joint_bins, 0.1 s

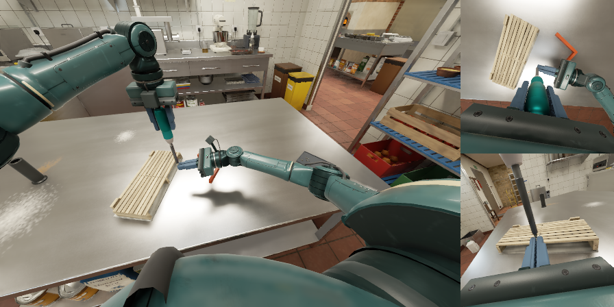R joints 46 31 -63 77 139 -35 90, 549 1 95, 26 95 -16, 96 -27 0, 2. L joints 99 4 -80 55 91 -103 36, 553 12 273, 1 0 -100, -27 -96 0, 35. Torso joints 346. Base. Head -21 42. Camera 108 -30 521, 69 -26 -67, -35 -93 0

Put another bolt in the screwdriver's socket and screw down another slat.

128 128 128 128 128 128 128 0 128 128 128 128 128 128 128 0 128 128 128 128 128 128
